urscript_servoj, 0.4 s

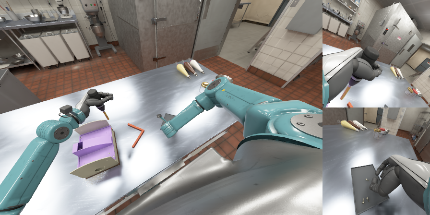R joints 68 38 -123 98 25 -87 -167, 434 -318 36, 50 0 -86, -1 -100 0, 2, tips 18 34 107, 19 60 108, 6 43 74. L joints 40 24 -44 98 53 -27 69, 543 -27 334, 3 -97 -24, -100 -2 -5, 0, tips 15 -43 122, 21 -47 124, 5 -40 122. Torso joints 379. Base. Head -31 49. Camera 112 -40 673, 56 -34 -75, -52 -86 0
servoj([1.1902, 0.6597, -2.1405, 1.7104, 0.4283, -1.5148, -2.9098]) # right
rq_move(249) # right
set_thumb([0.018, 0.034, 0.107]) # right
set_index([0.019, 0.060, 0.108]) # right
set_middle([0.006, 0.043, 0.074]) # right
servoj([0.7029, 0.4221, -0.7726, 1.7105, 0.9331, -0.4652, 1.1966]) # left
rq_move(255) # left
set_thumb([0.015, -0.043, 0.122]) # left
set_index([0.021, -0.047, 0.124]) # left
set_middle([0.005, -0.040, 0.122]) # left
set_torso([0.379])
set_base([0.000, 0.000, 0.0000])
set_head([-0.5424, 0.8539])

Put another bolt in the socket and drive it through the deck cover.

servoj([1.1788, 0.6284, -2.1314, 1.6196, 0.4395, -1.4614, -2.9359]) # right
set_middle([0.006, 0.044, 0.074]) # right
servoj([0.7043, 0.4224, -0.7713, 1.7134, 0.9278, -0.4728, 1.2001]) # left
set_thumb([0.027, -0.073, 0.105]) # left
set_index([0.017, -0.014, 0.101]) # left
set_middle([0.005, -0.033, 0.117]) # left
set_head([-0.5397, 0.8536])
